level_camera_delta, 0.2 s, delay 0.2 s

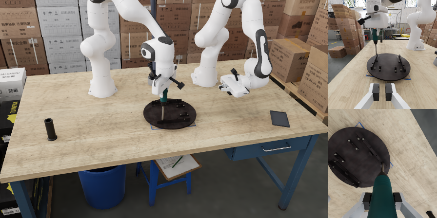R 30 745 1267, 2 100 -1, -46 0 -89, 36. L 363 791 1421, -95 10 -29, -29 0 96, 10. Camera 961, 2 56 83, 100 -4 0

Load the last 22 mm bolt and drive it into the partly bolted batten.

R499505500500500500491 L500500500500500500501
